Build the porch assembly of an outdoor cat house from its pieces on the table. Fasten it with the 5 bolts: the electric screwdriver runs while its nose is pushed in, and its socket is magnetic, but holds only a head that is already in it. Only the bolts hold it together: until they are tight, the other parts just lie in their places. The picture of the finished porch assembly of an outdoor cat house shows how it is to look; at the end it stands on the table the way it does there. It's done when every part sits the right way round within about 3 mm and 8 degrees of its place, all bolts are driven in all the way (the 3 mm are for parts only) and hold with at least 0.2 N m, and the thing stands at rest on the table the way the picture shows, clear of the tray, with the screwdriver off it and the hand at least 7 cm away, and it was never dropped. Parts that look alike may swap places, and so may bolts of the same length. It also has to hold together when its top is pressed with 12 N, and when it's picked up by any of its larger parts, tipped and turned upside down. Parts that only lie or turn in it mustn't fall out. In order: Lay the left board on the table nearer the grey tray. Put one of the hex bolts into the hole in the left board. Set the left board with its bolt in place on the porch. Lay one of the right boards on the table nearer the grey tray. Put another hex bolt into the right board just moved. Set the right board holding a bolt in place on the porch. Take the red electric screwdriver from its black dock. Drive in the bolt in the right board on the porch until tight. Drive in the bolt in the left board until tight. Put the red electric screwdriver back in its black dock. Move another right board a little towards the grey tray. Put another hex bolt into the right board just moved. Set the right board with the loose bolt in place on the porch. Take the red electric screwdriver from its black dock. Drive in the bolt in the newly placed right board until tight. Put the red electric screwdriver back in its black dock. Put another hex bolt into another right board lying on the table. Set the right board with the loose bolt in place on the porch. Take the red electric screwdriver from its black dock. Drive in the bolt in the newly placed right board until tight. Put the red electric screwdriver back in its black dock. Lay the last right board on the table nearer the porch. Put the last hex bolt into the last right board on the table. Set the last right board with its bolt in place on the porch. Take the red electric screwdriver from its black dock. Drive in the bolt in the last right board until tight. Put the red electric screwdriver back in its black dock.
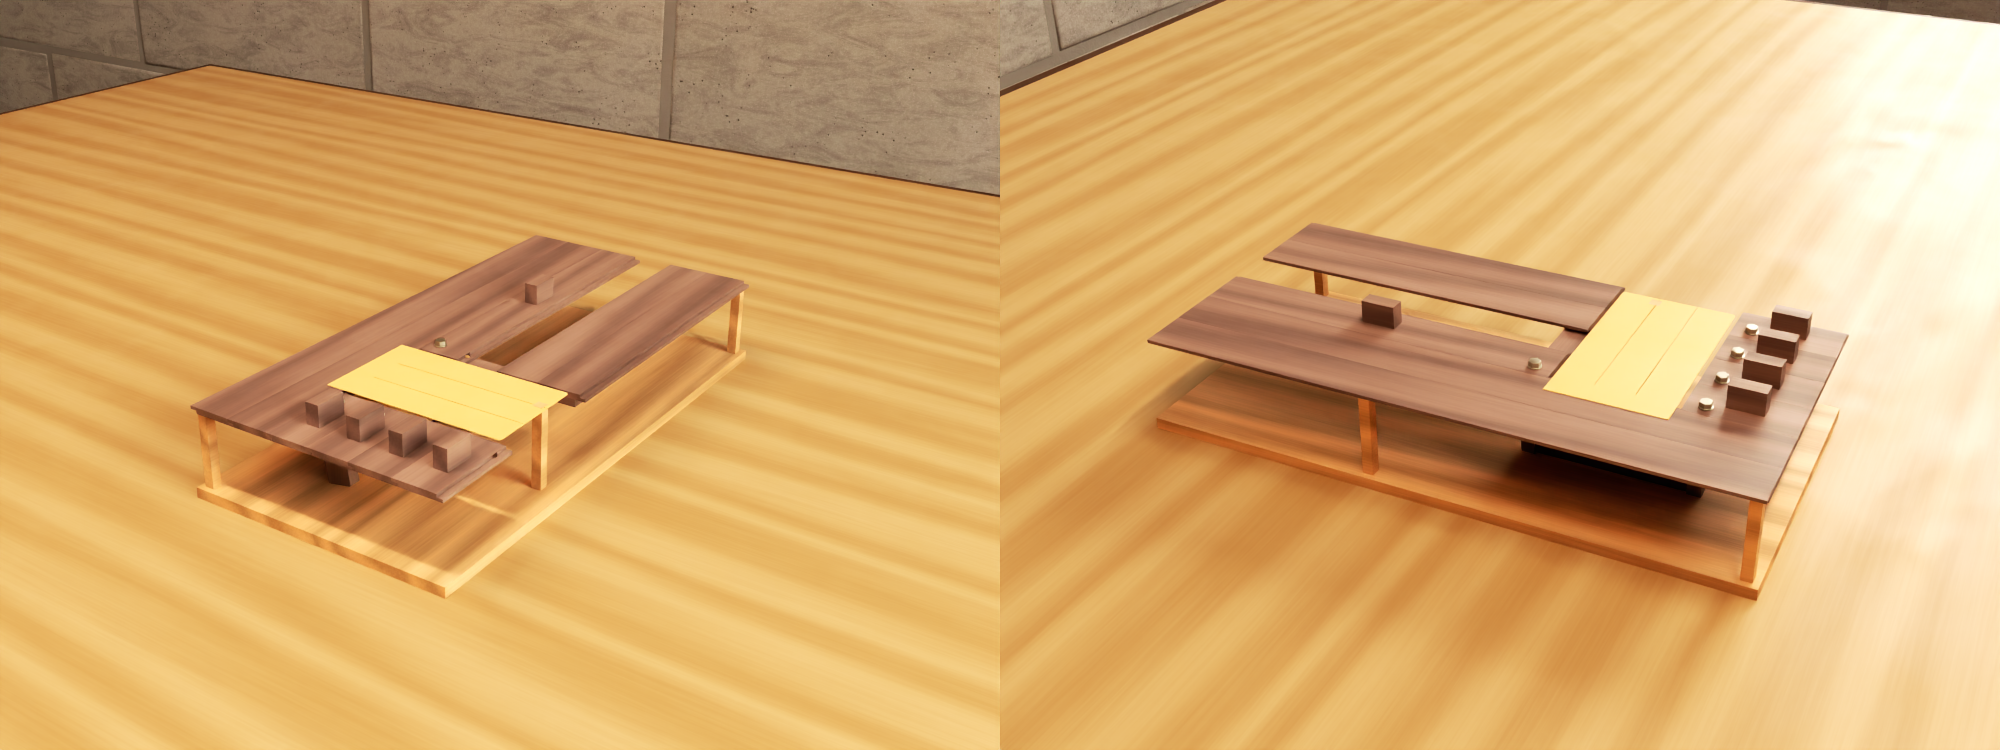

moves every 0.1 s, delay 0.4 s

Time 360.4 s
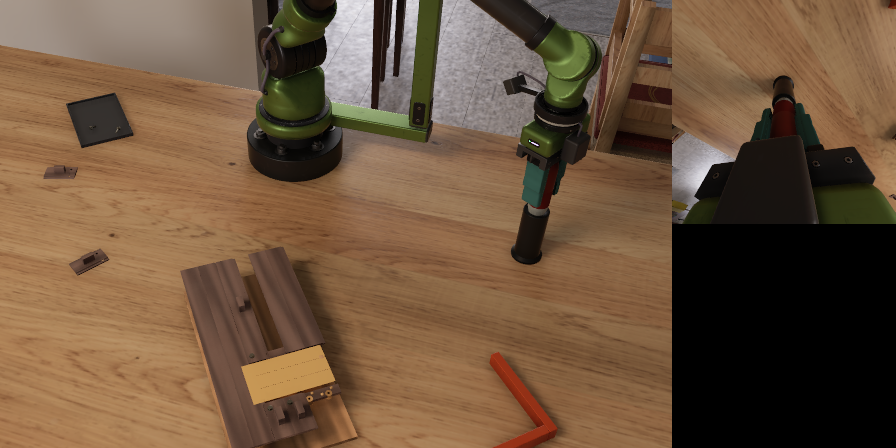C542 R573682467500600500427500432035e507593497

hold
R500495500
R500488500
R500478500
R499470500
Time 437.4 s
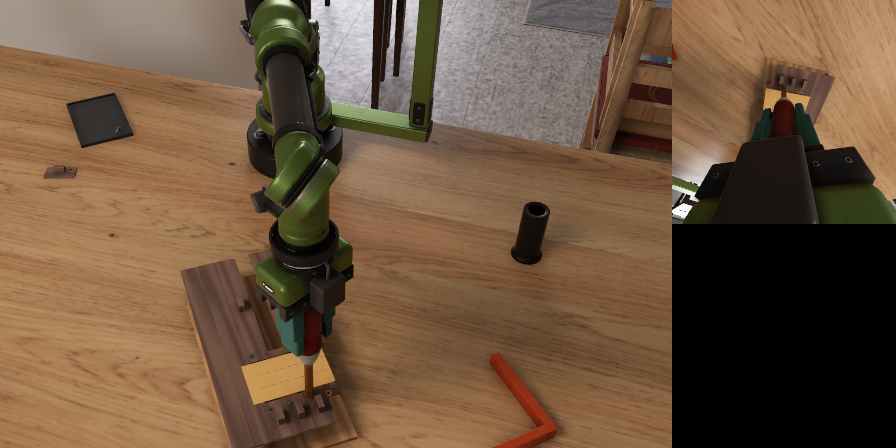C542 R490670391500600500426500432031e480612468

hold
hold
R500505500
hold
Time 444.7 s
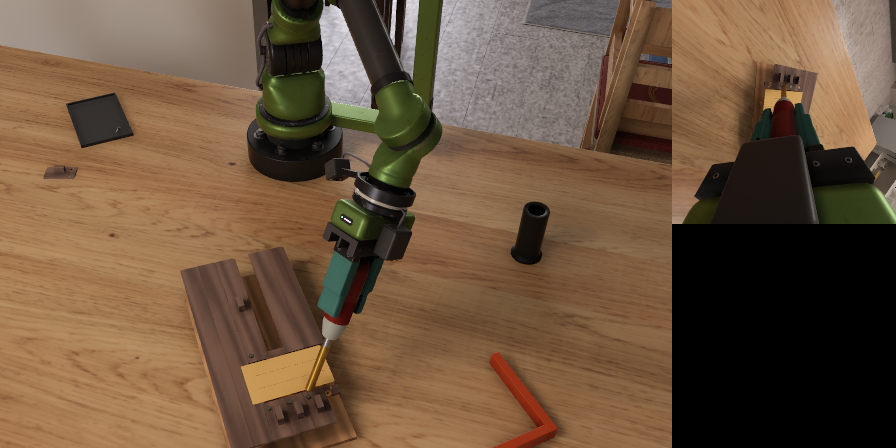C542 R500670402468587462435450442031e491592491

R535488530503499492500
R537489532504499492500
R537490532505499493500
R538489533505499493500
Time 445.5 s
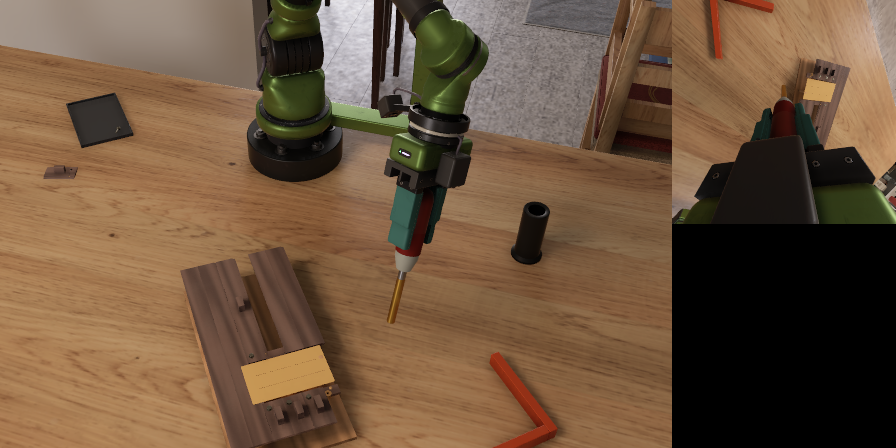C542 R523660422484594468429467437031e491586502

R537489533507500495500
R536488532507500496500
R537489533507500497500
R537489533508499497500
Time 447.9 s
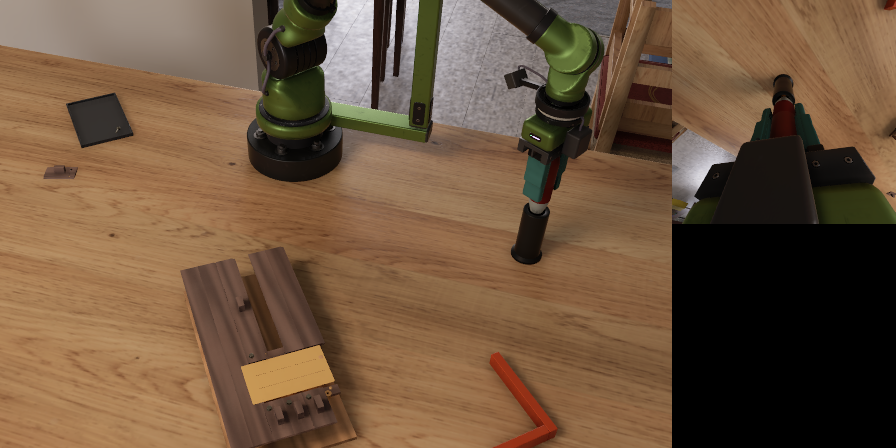C542 R573680467500600500427500432031e508592499

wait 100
R500502499500500500527
hold
hold
R500501500
hold
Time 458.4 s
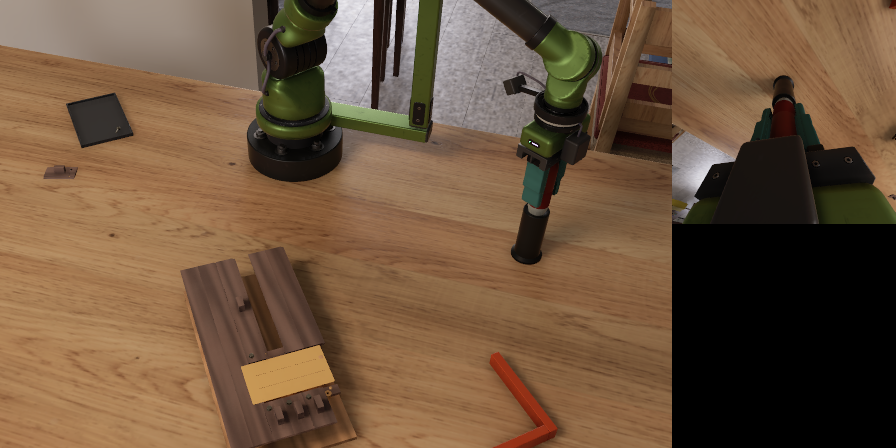C542 R573682467500600500427500432031e508593498

hold
R500499501
R498498503
R495495506
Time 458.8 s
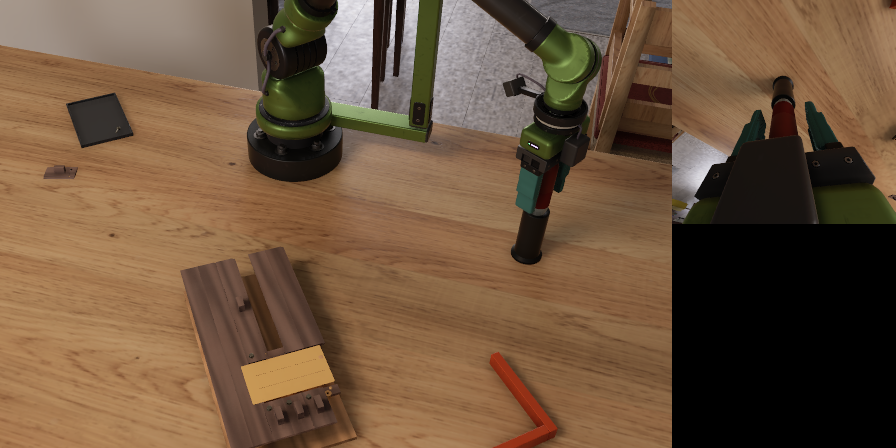C542 R573682467500600500427500432058e508593498

R491491510
R486488515
R480487518501502501500
R473488518503504503470
R465493517505508505500
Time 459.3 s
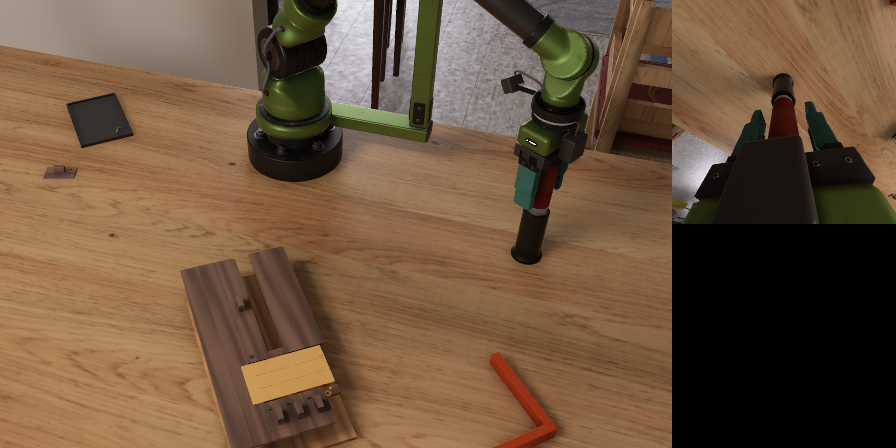C542 R572681468500600500427500432058e507592499

R458499516506512507500
R451503514508516508500
R448505514510517509500
R447506514511518509500
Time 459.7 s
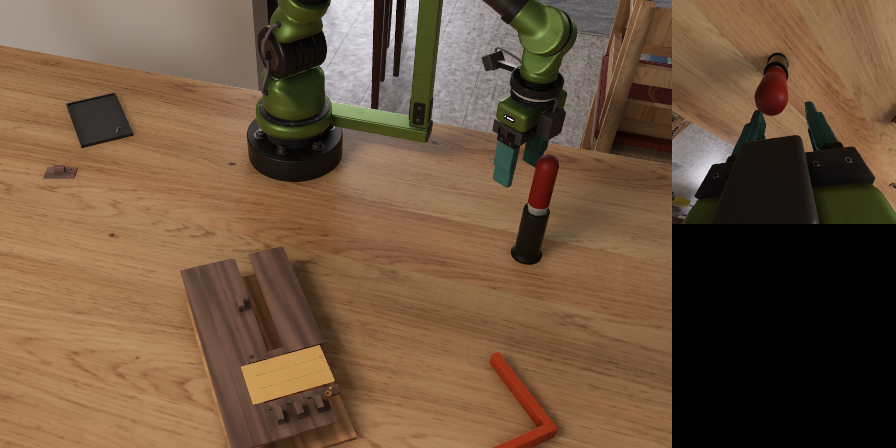C542 R563676475499600502425500434058e500587506

R447506515511518508500
R447507514511518507500
R448507513510518506500
R448506513510519505500
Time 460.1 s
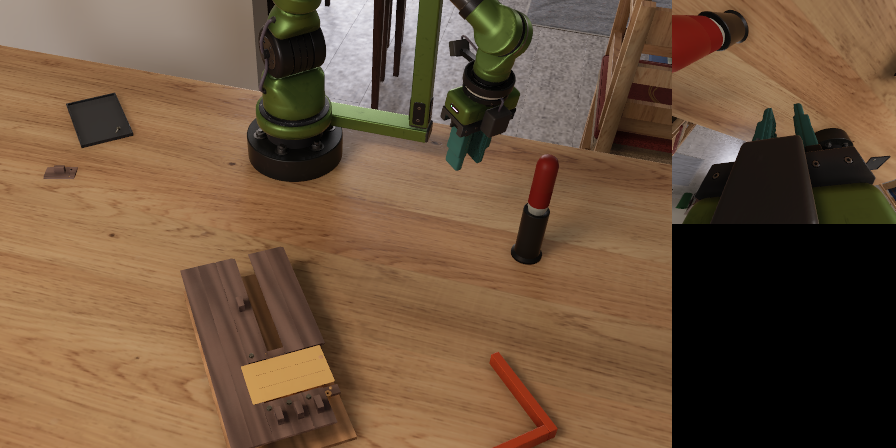C542 R543677482490598514413498451028e493583513

R449505513510519504500
R449505513509518503500
R449506512509518502500
R449506512508518501500
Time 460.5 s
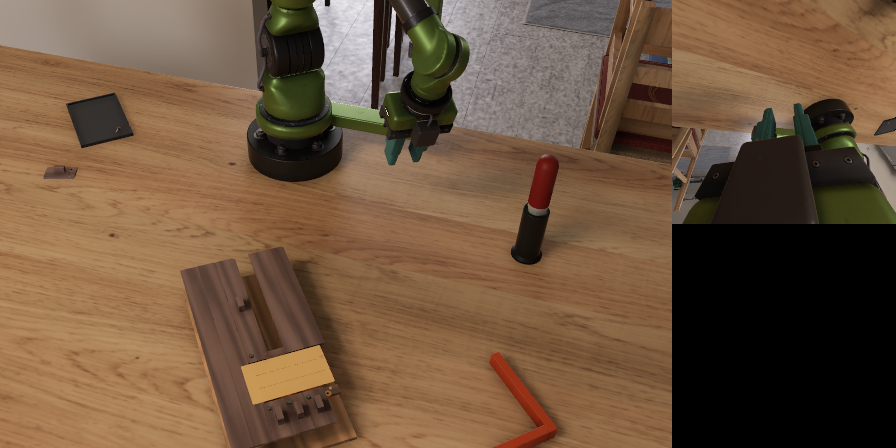C542 R518680488487593534402494479028e486581519

R449507513506518501500
R450507512505518501500
R451507511504518500500
R451506510503518500500
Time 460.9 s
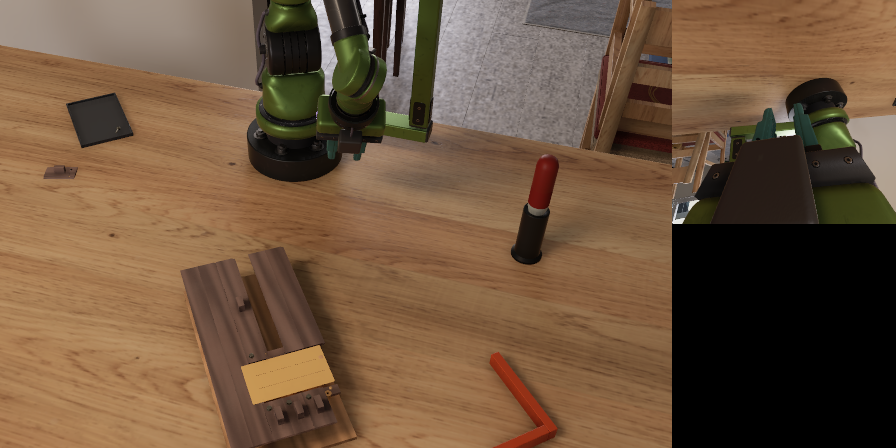C542 R496682494496587549400492506028e482580521

R450506510502517500500
R449507509501517500500
R449508509500518501500
R449508509499518502500
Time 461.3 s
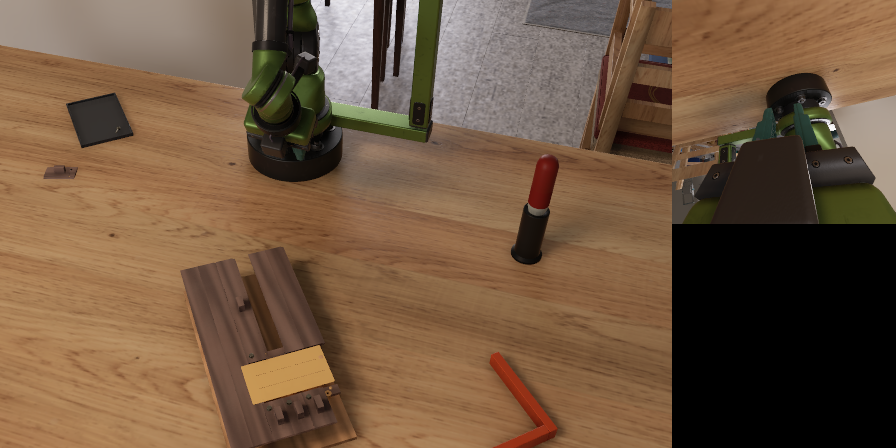C542 R478685498509584554405492529028e479580521

R449508509498518502500
R449508508496518502500
R448508508496518503500
R447508507496518505500
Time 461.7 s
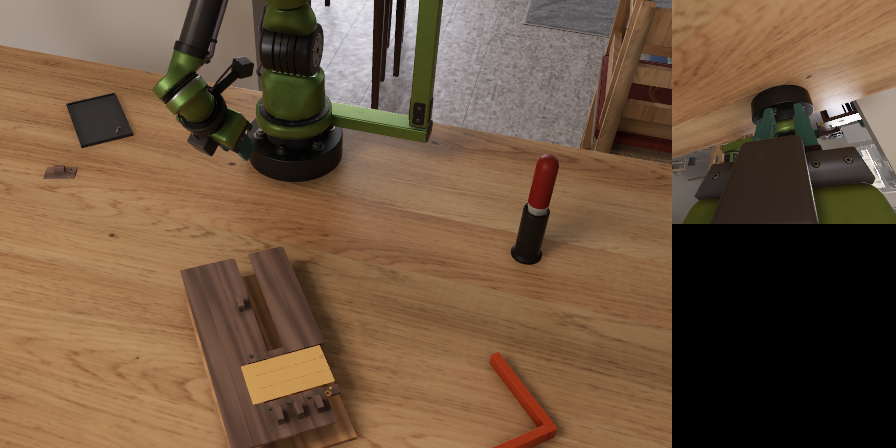C542 R454688503526583550418492557028e471582513

R447509507495518505500
R447509508495518506500
R446508509495518507500
R446507508495518508500
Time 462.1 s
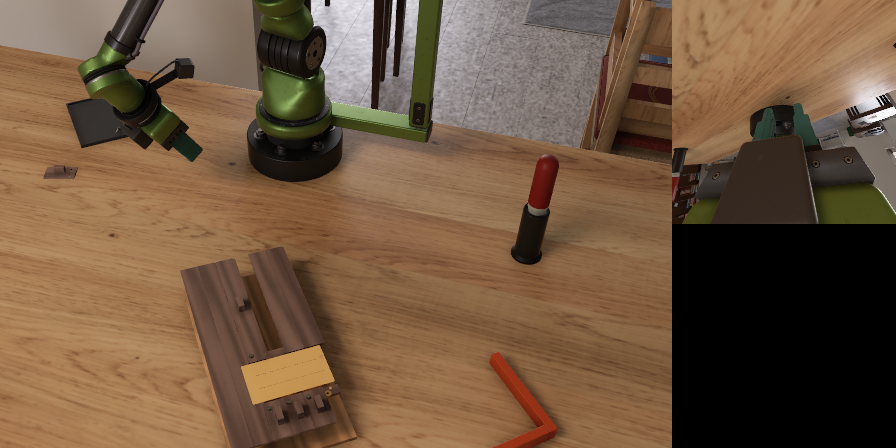C542 R435691506535585539434493575028e462585508

R446508508495518509500
R446508508496518510500
R447508508496518510500
R452509507497516509500
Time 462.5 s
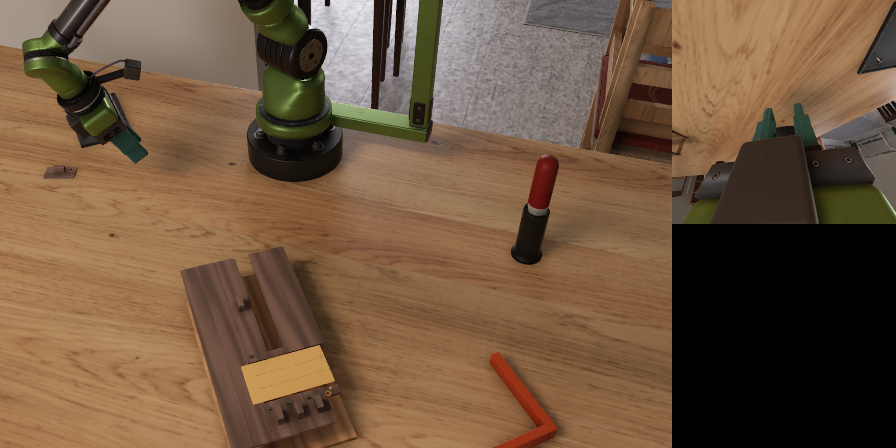C542 R410695510537591520461496592028e446593504

R459510505497513508500
R471511503498509506500
R483512502499505504500
R493510500
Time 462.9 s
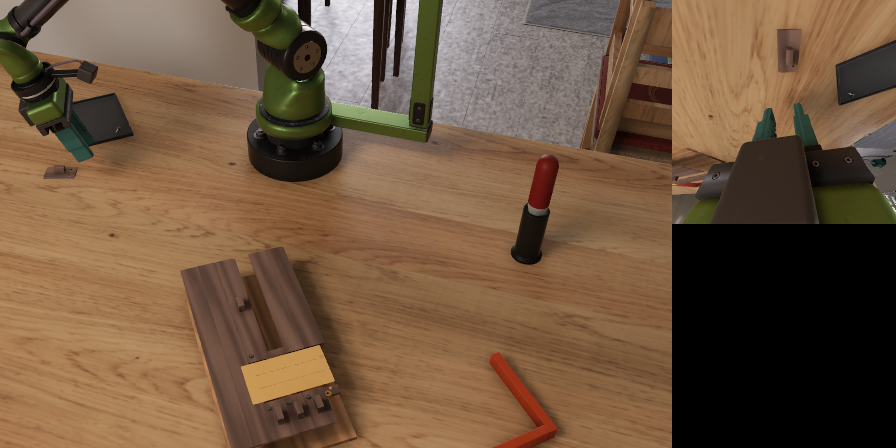C542 R390698513529595507484498599028e437598505

R498506500
R500503500
hold
hold
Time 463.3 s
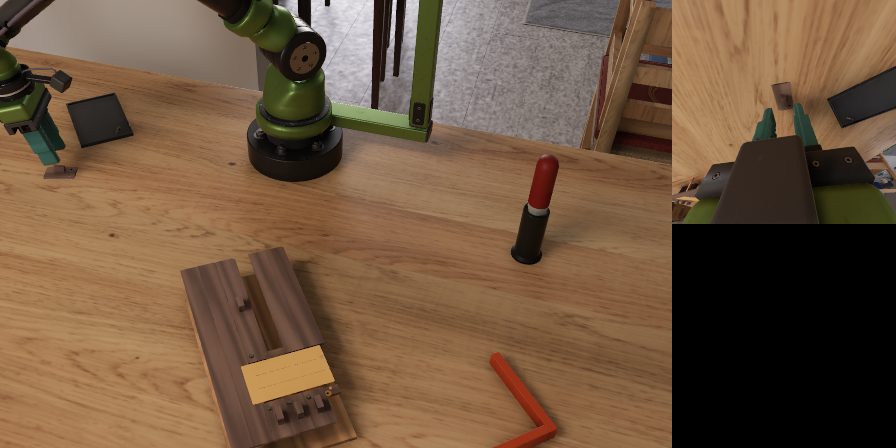C542 R378702514522598501498500600028e429604505

hold
hold
hold
hold
hold
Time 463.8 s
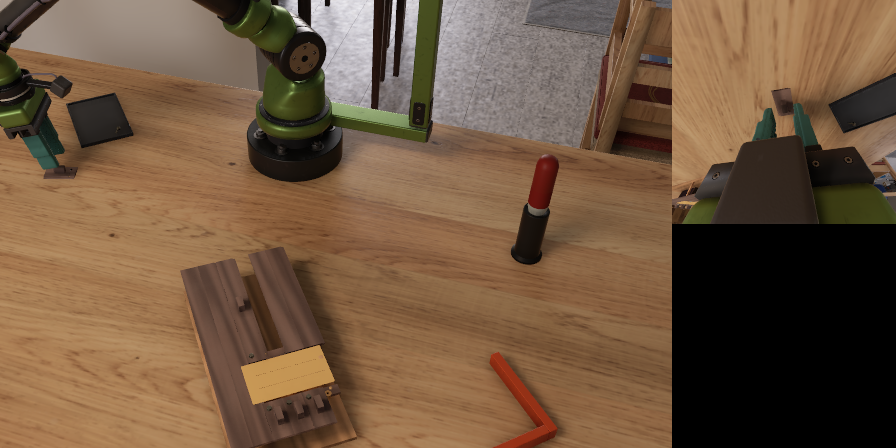C542 R377704514521598500498500600028e429605505

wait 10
R500501500500500500490
R501504500
R501507500
R502510501
R502512500
R502510500
R501506500
R500503500
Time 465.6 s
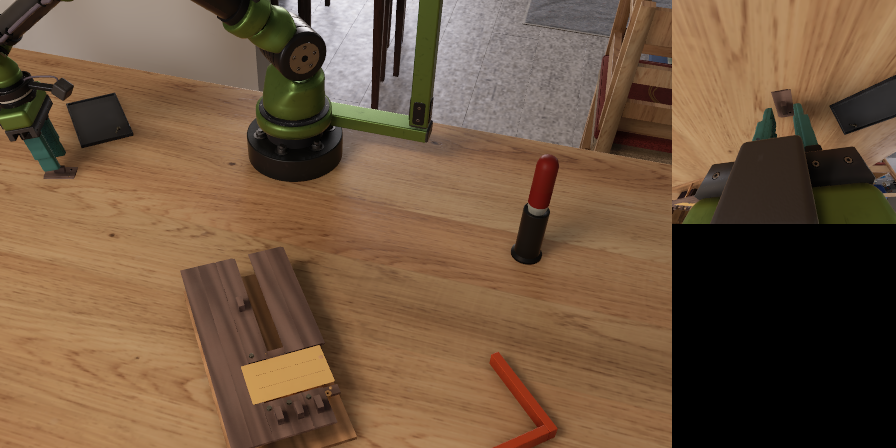C542 R377705514521598501498500600022e428605505

hold
hold
R500500500500500500482
hold
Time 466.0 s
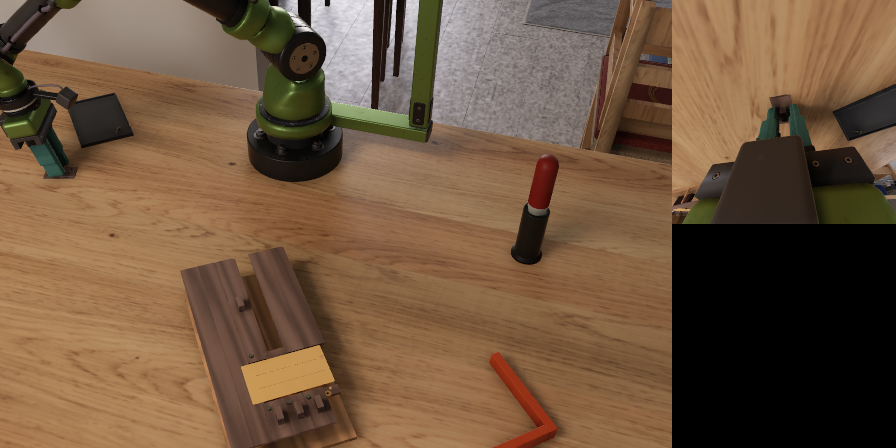C542 R378709515521598500498500600018e427607505

hold
hold
hold
hold
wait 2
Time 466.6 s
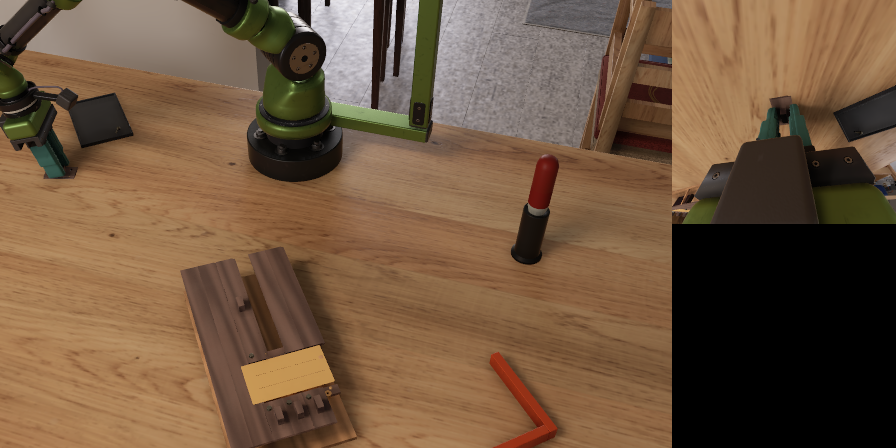C542 R378710515521598500498500600015e427607505

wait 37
R500499500
R500497500
R500494500
R501491499
R503490497500498500500
R505490495500493501500
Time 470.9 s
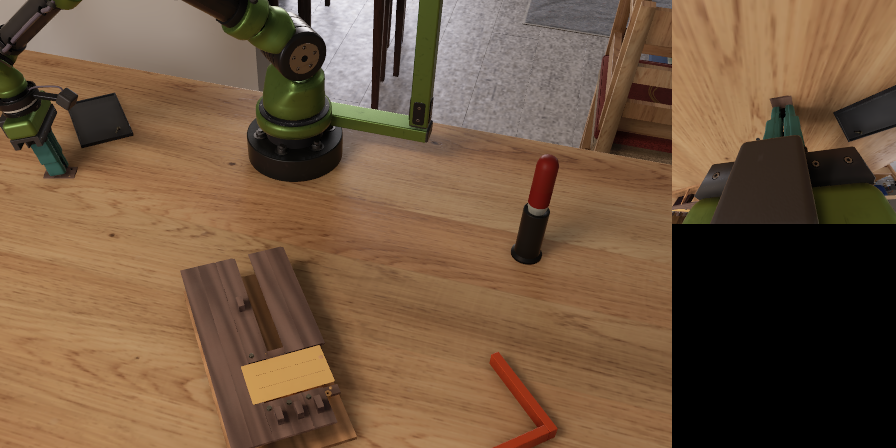C542 R378709515521598500498500600007e427606505

R509491490499487501500
R514495483499480501500
R518498478499474501500
R521498476500471502500
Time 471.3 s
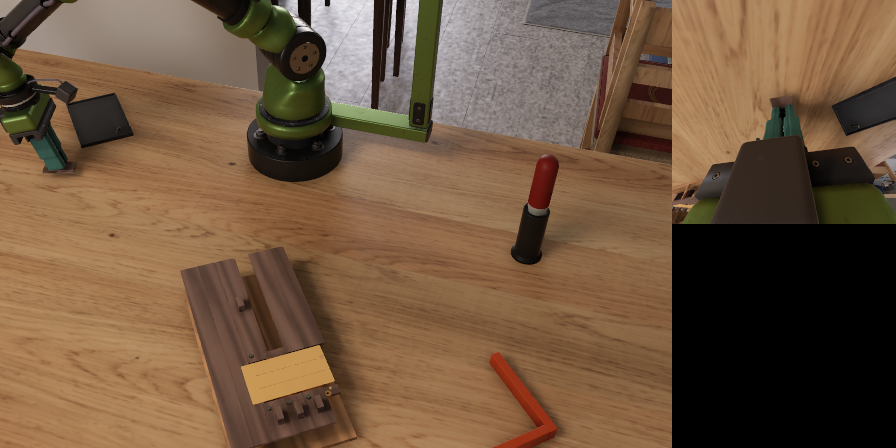C542 R379706514521598501496500600007e429605505

R522499475499470502500
R522500474499469501500
R521500474500468500500
R521500474500469501500
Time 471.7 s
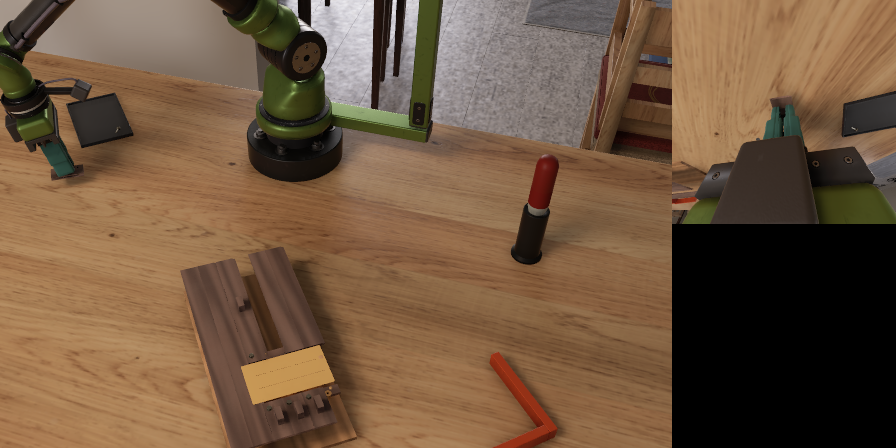C542 R385704506518598506464501593007e435600504

R521500474500469501500
R521500474500469500500
R521500474500469500500
R522500474500469500500
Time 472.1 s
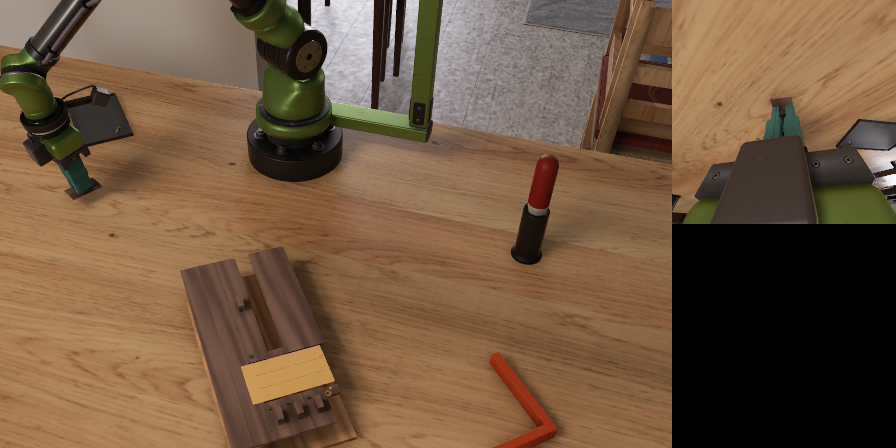C542 R396704494510599513422500563007e445594502

R522499473501469500500
R521499473502469500500
R521499473502469500500
R521500474501469500500
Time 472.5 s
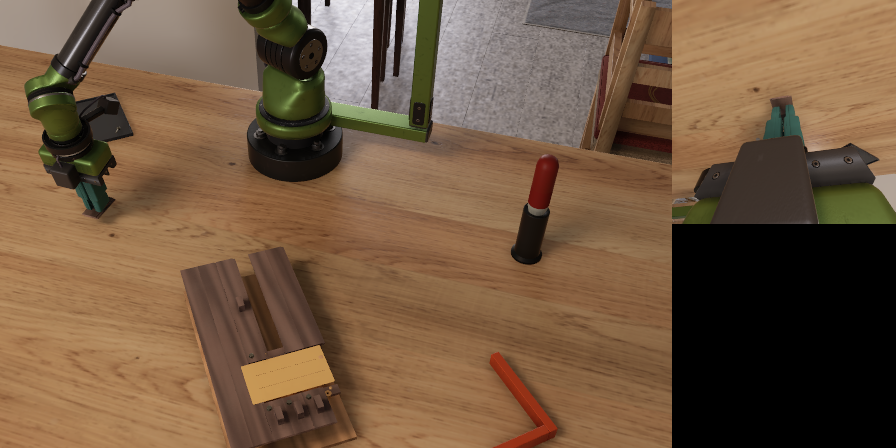C542 R404704484504599516403500526007e450592500

R519501476501471500500
R517503479502475500500
R513506484501481500500
R508509490500489500500
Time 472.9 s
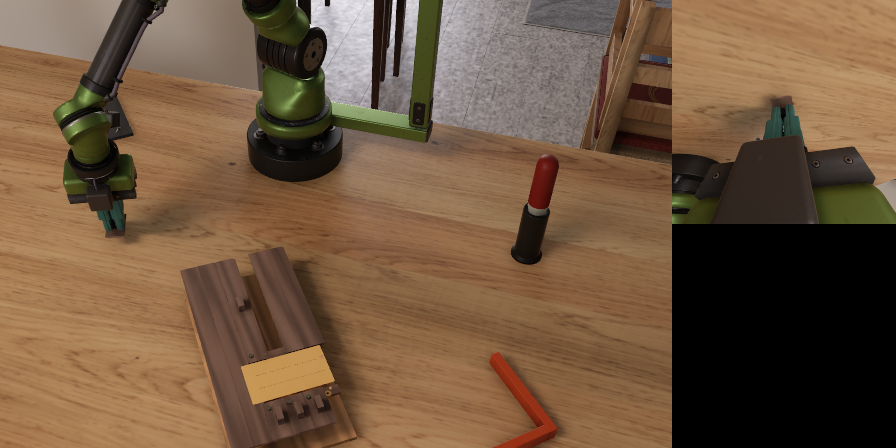C542 R413703472496598518402499480007e455591498

R505510495500495500500
R502510498
R500509499
R500507500500500500500
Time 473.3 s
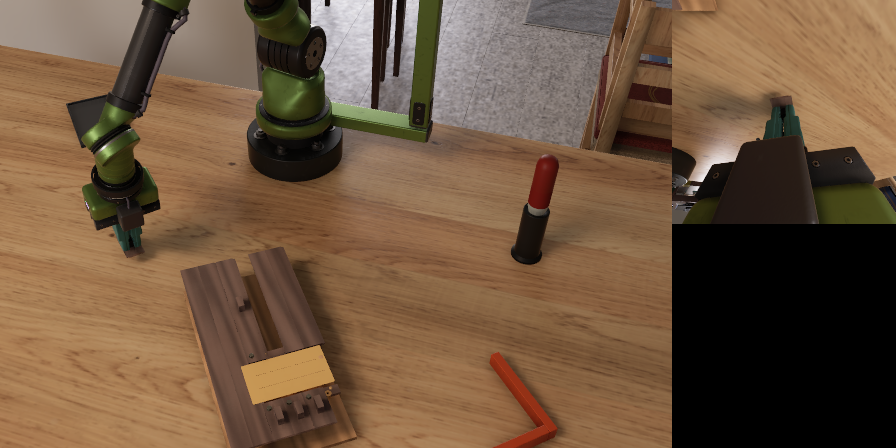C542 R420705464489598518415500448007e458591496

hold
R500501500
hold
hold
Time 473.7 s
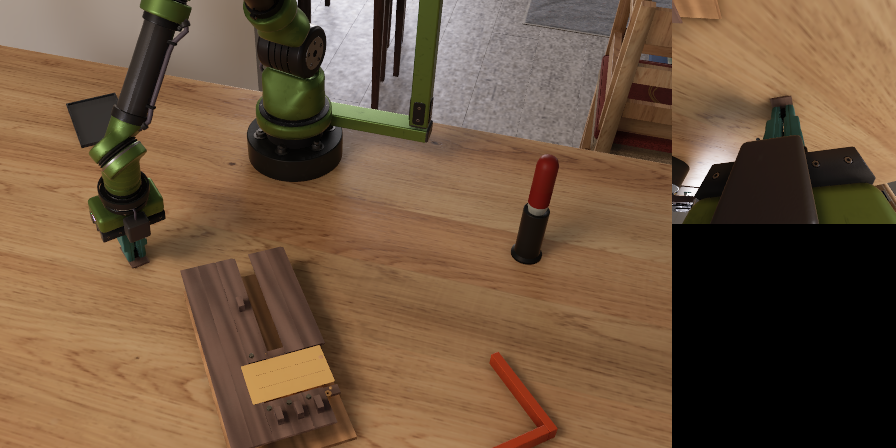C542 R420709463489598517416500446007e458593493

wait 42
R500500500500500500514
R500500500500500500513
hold
hold
hold
hold
hold
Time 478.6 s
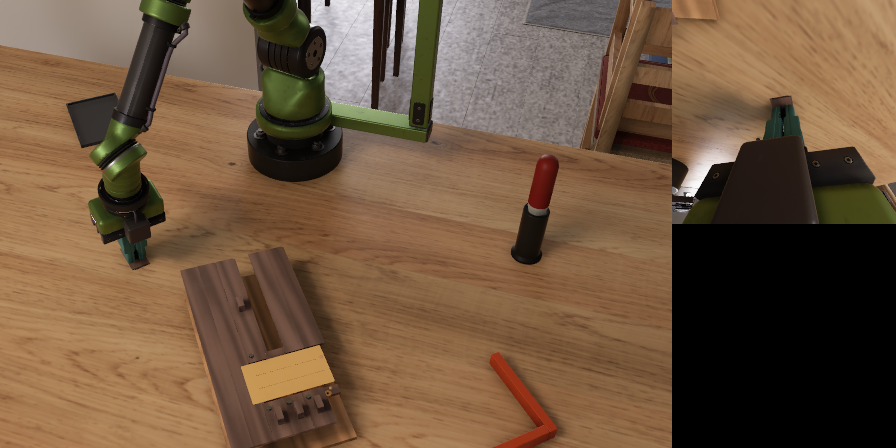C542 R420710463489598517416500446007e457594493

R500498500
R500495500
R500491501
R500489502500501500500
R499488504500504501500
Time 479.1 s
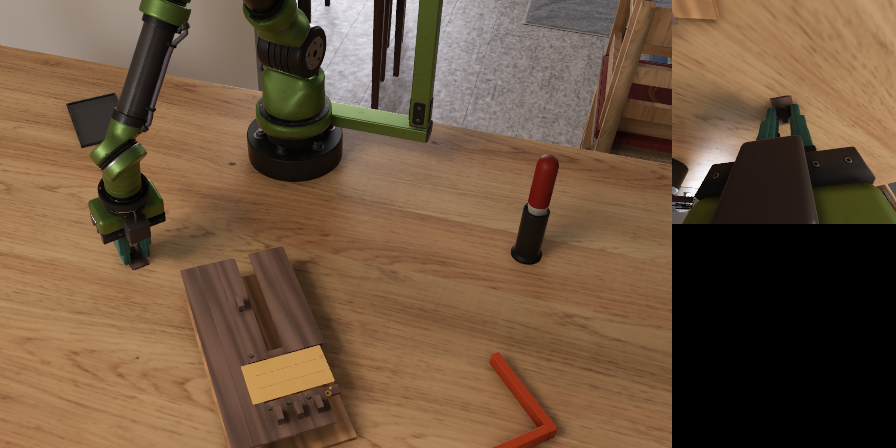C542 R420710463489598517416500446020e457594493

R497489509499510501504
R496492515498516501500
R495496521497522502500
R493499525497527502500
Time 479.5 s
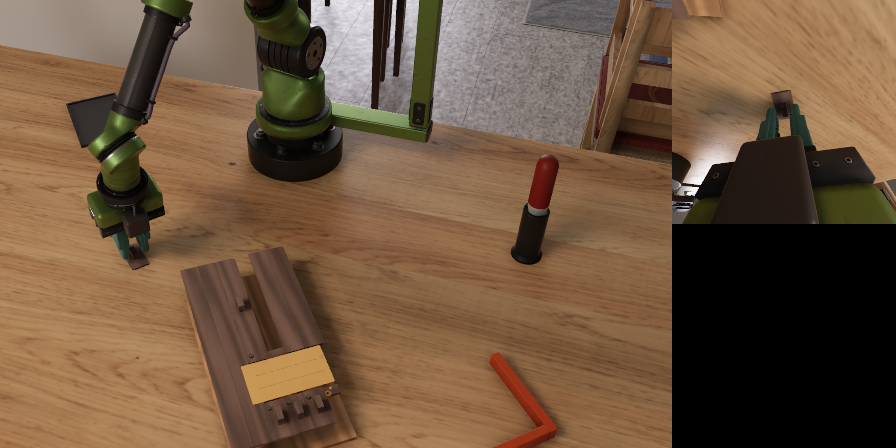C542 R420706464489598518415500447020e459591496

R492500528497530502500
R492500529497530503500
R492500528497530503500
R491500528497530502500
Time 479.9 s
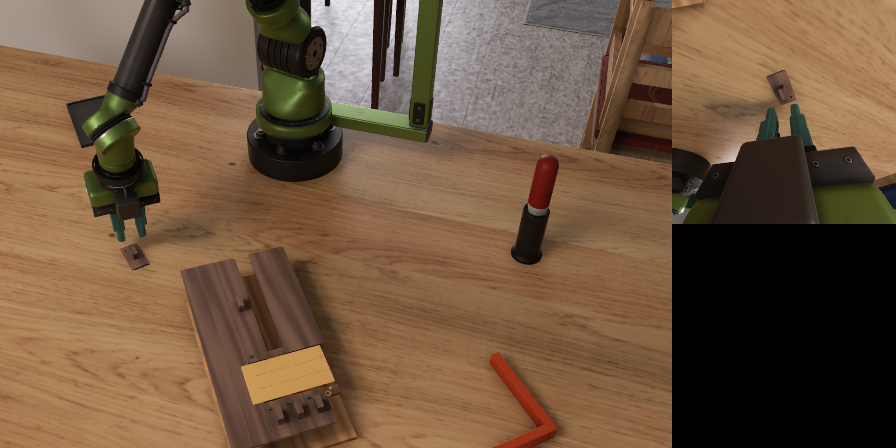C542 R419703471491598517404496471024e460589500

R491501528498530502500
R492501528498530502500
R493500527498530503500
R492500528498530503500
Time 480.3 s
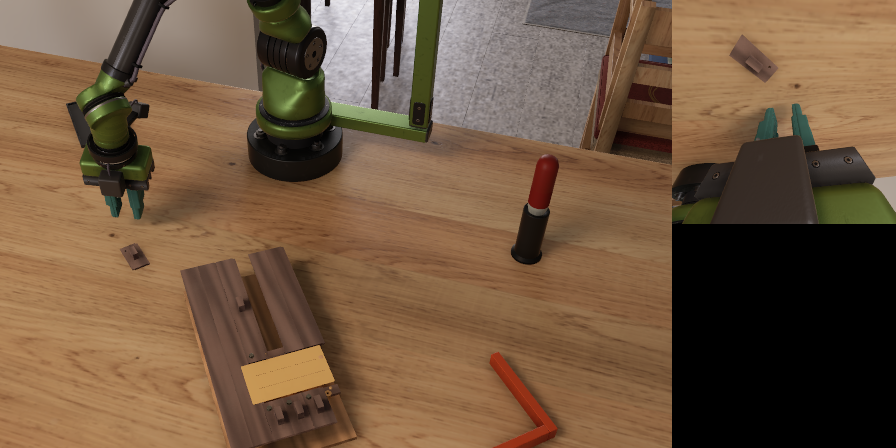C542 R415703482494599516401492511024e460588503

R492499528498530502500
R492499528498530502500
R492499527498530502500
R492500528498530502500
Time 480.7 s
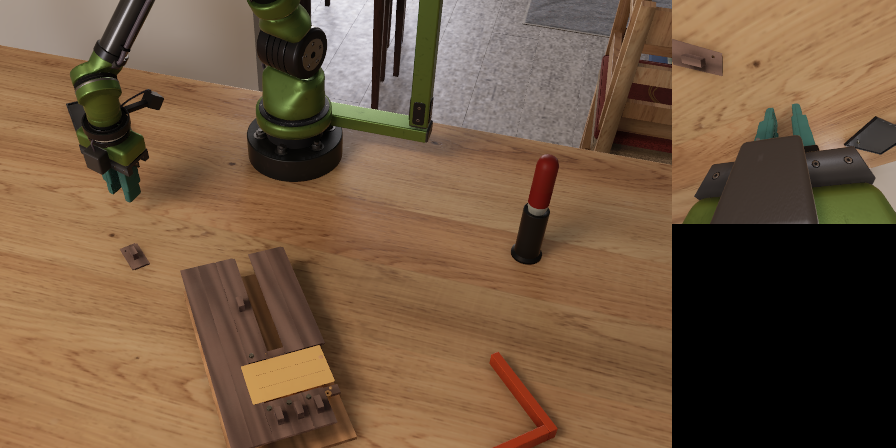C542 R411703495498599513419490558024e458586508

R492500528498530502500
R492500528498530502500
R491500528498530502500
R492500528499530502500
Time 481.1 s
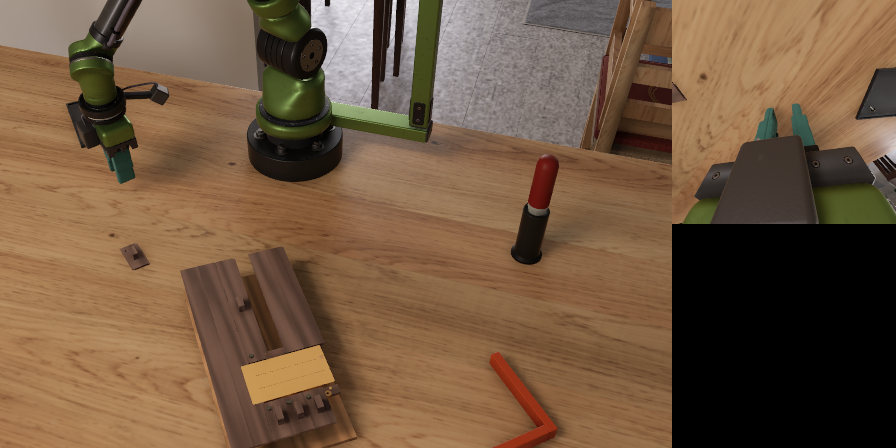C542 R408703507500599510454491588024e457586511

R492500528499530502500
R492500528498530502500
R491500528498530501500
R491500527499530501500
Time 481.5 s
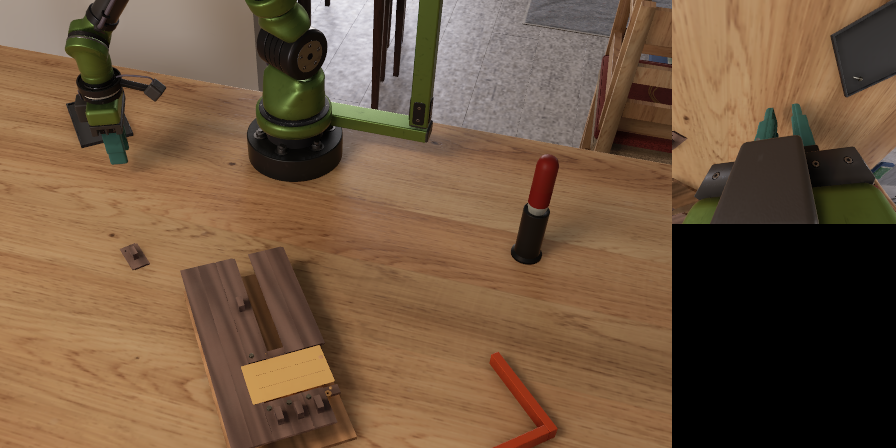C542 R405703518501600507492493599024e454586512

R492500527499530501500
R491500528499530502500
R491501526498529501500
R492503523498525501500
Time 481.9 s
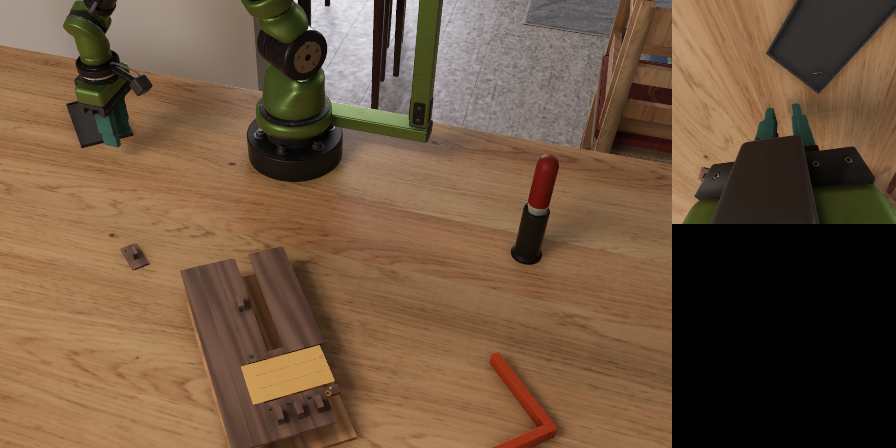C542 R400703531502600503542496591024e449588514

R495505519499521501500
R496507513500514501500
R498508508500508500500
R499507504
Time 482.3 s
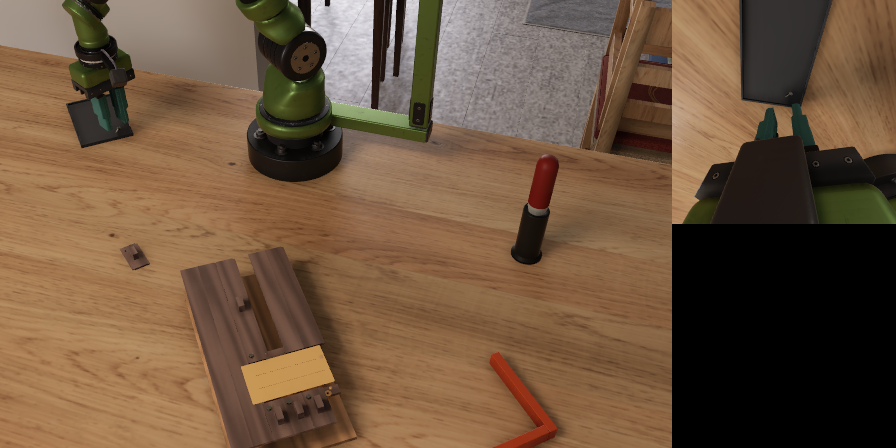C542 R397703543501600500577499564024e443591515

R500505501
hold
hold
hold
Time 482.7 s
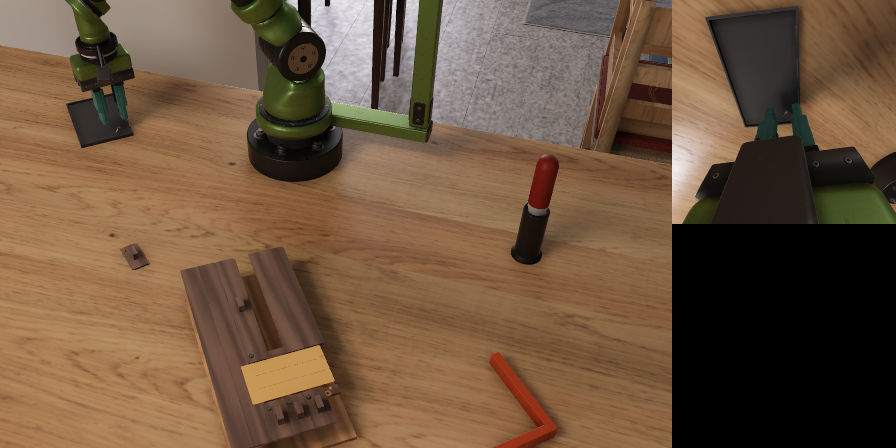C542 R395706548501600500587500549024e438593516

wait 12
R500500500500500500492
R500501500500502500500
R499502500500504500500
R499503500500504500500
R500504500500503500500
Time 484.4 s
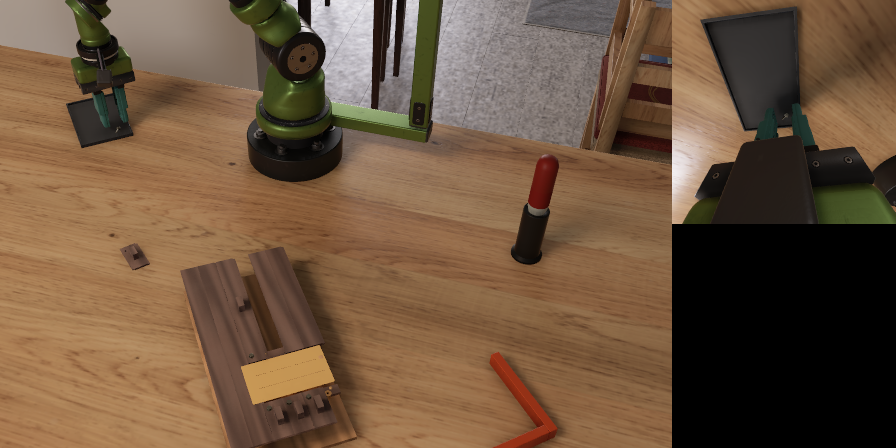C542 R395707548500600500587500549024e438594516

R500505500500502500500
R500505500
R500505500
R500506500
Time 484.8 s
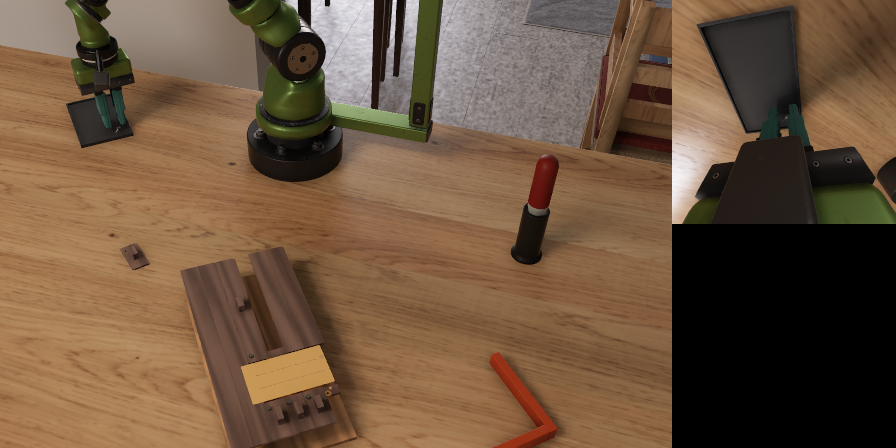C542 R395708548500600500589500545016e437594515

R500505500
R500504500
R500500500
hold
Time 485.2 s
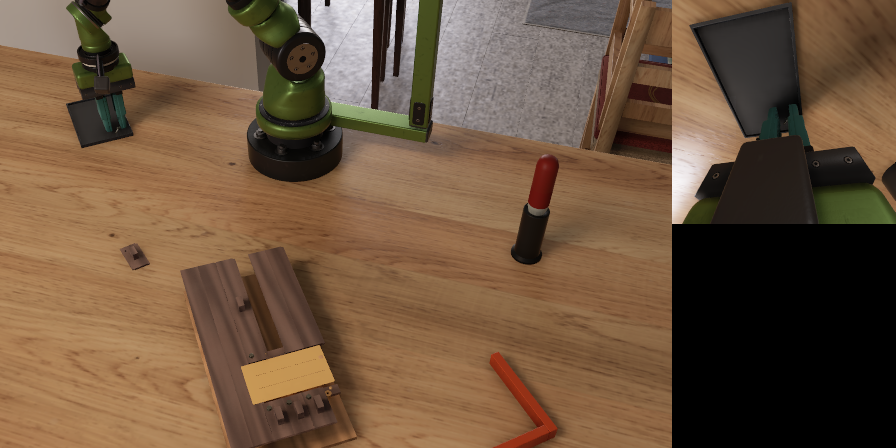C542 R395711548500600500590500544016e435596515

hold
hold
hold
hold
R500500500500500500484
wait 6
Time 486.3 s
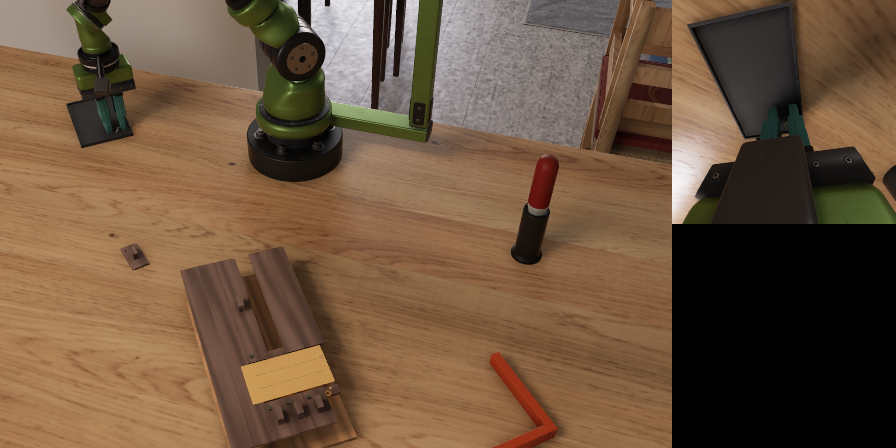C542 R395711548500600500590500544016e435596515

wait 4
R500499500
R500497500
R499495500
R495494498500498500500
R492495496500496500500
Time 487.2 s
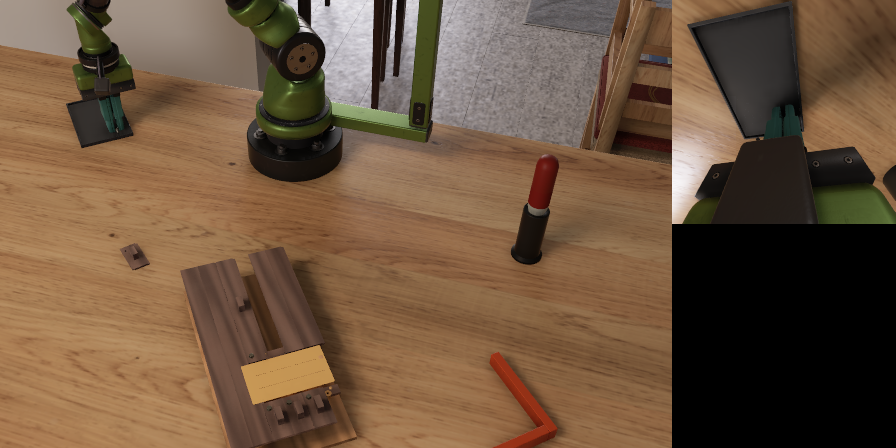C542 R395711548500600500590500544006e435596515

R492501496500496500500
R494506497500497500500
R497506499
R499504500
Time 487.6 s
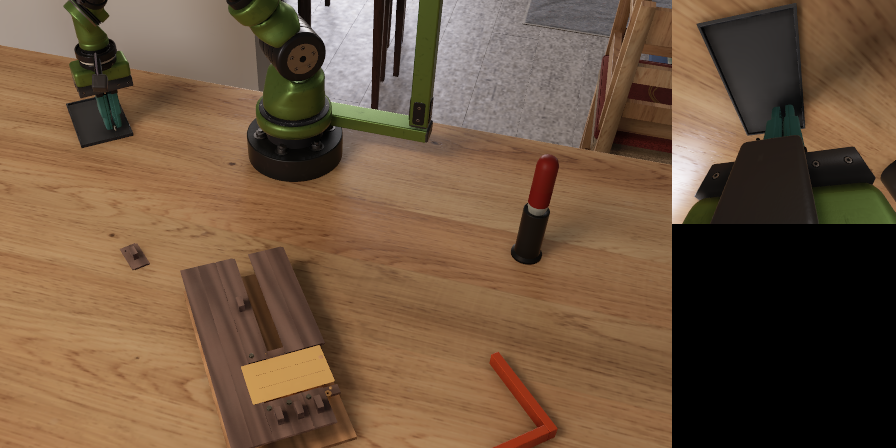C542 R393708547500600500589500546006e436595515

hold
hold
hold
hold
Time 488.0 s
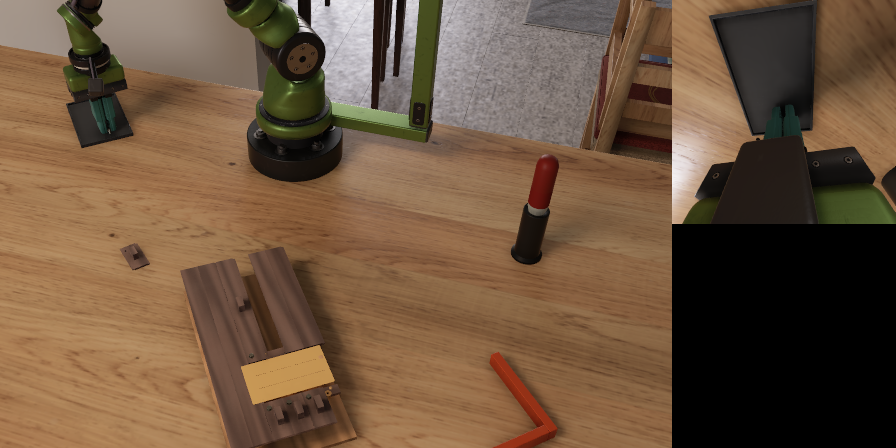C542 R392710546500600500587500549006e434596515

hold
hold
hold
R500500500500500500514
R500500500500500500510
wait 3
R500499500
R500497500
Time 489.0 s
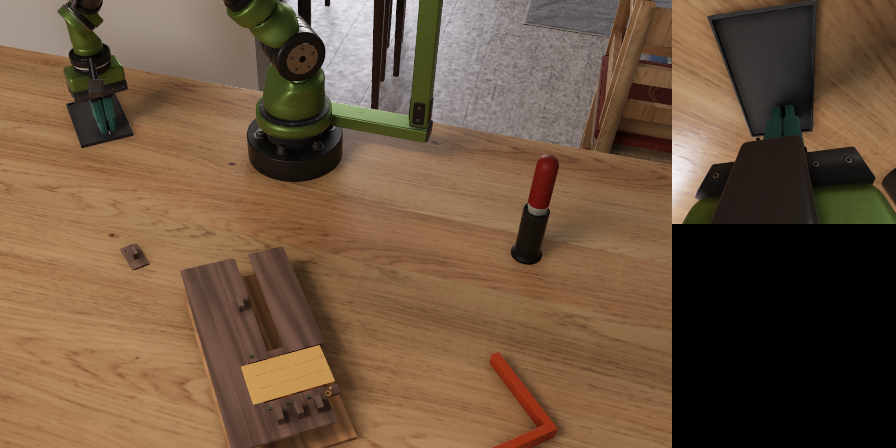C542 R392711546500600500587500549007e434597515

R500495500500499500500
R500492500500498500508
R500487500500493500500
R500482500500487500500
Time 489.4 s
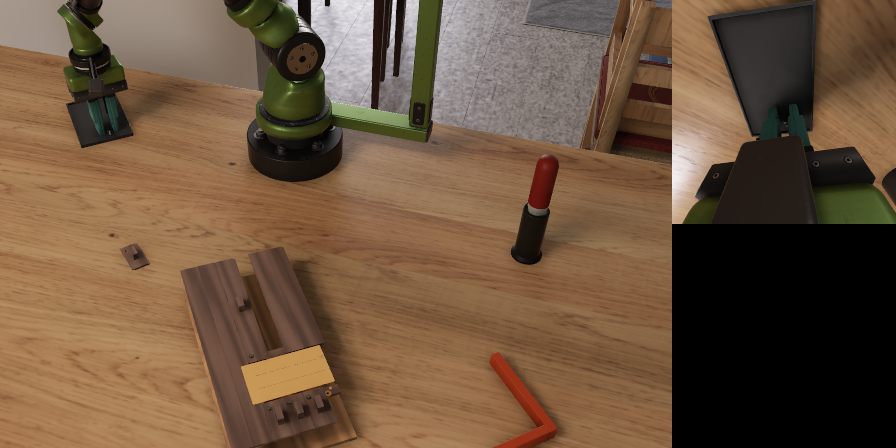C542 R392710546500600500587500549016e434596515

R500479500500480500500
R501477500500474500500
R501478500500471500500
R501480500500470500500
